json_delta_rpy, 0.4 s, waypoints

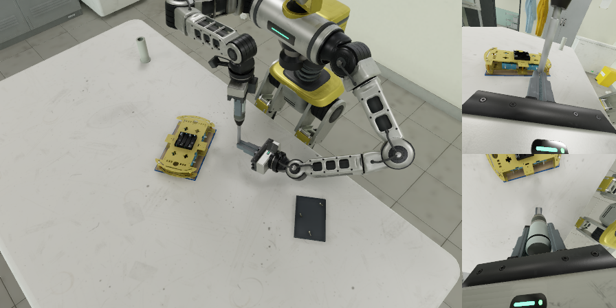R 349 83 1030, 0 -1 -100, -84 -55 0, 35. L 348 90 852, 26 -96 -10, -97 -26 0, 3. Base. Camera 858 651 1822, -38 -46 -80, -76 65 -1

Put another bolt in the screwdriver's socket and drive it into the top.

{"right": {"position": {"x": -0.5, "y": 0.4, "z": -3.1}, "rotation": {"roll": 0.1, "pitch": 0.0, "yaw": 0.0}, "grip": 0.22}, "left": {"position": {"x": -0.7, "y": -1.0, "z": 2.1}, "rotation": {"roll": -0.5, "pitch": -0.2, "yaw": -0.1}, "grip": 0.05}}
